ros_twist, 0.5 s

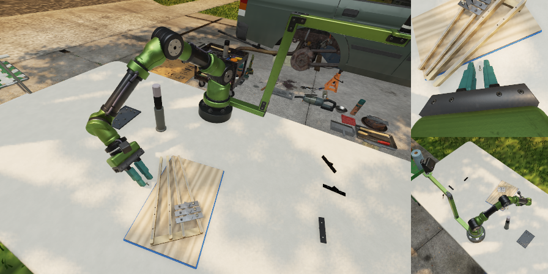R 495 -22 26, 4 67 -74, 100 -5 0, 21. Camera 721 274 562, -66 -29 -69, -47 88 8

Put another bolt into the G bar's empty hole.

twist: {linear: {x: 0.001, y: -0.009, z: 0.002}, angular: {x: 0.75, y: -0.03, z: -0.01}}
gripper: {position: 0.021}
